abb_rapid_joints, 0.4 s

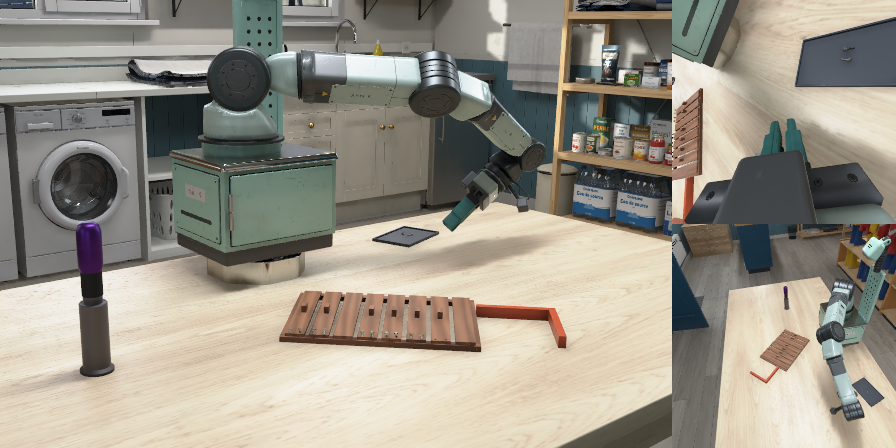R joints -55 88 47 53 -36 100 -118, 120 423 823, -28 -67 -69, -59 68 -43, 10. Camera 1345 -840 1243, -77 59 -24, 61 79 1
MoveAbsJ [-54.7,87.6,46.5,53.1,-36.2,100.0,-118.2], vmax, fine, tool0;
g_MoveTo 10.1;

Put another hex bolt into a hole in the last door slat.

MoveAbsJ [-61.1,86.9,51.0,60.1,-42.1,95.9,-135.0], vmax, fine, tool0;
